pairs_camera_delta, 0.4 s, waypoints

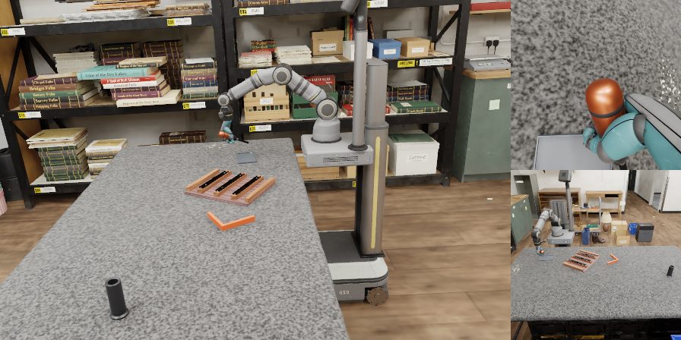R -118 -140 2177, 54 84 -7, -60 45 66, 0, tips 13 35 102, 18 40 103, 4 38 103. Base. Camera 743, -6 -93 -36

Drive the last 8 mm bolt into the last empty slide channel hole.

position x=+0 y=-1 z=+0 rotation rx=+0.1 ry=+0.0 rz=+0.0 thumb thumb_x=+4 thumb_y=+19 thumb_z=-9 index index_x=-2 index_y=-13 index_z=-7 middle middle_x=+1 middle_y=-5 middle_z=-3
